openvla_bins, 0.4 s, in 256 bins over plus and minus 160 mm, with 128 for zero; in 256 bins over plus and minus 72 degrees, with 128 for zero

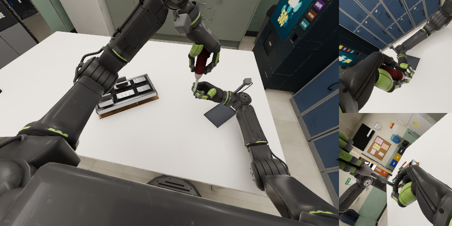R 98 -83 535, -88 29 -38, -45 -74 50, 0, tips 18 41 106, 20 52 105, 7 45 63, -10 43 56, -22 42 51. L 106 -151 439, -4 54 84, -100 -3 -3, 27, tips 14 -23 124, 24 -64 125, 6 -65 125, -10 -42 57, -22 -42 51. Base. Head 12 56. Camera 554, 0 -56 -83

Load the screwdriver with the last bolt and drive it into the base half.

129 128 127 128 128 128 0 127 128 128 128 128 128 128 128 128 128 128 128 128 128 128 128 128 128 128 128 128 31 128 128 128 128 128 128 128 128 128 128 128 128 128 128 128 128 128 128 128 128
